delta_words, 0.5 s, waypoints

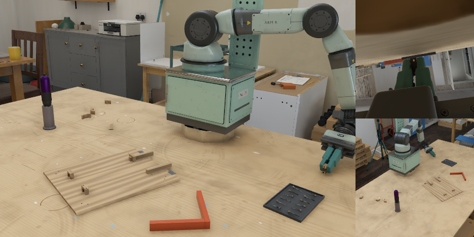R 442 461 942, -59 47 -66, 74 0 -67, 9. Camera 485, 1 33 95, 100 -2 0

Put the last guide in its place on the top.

R left 42 up 45 near 10 tipaway 10 ccw 5 tipright 9 close 2
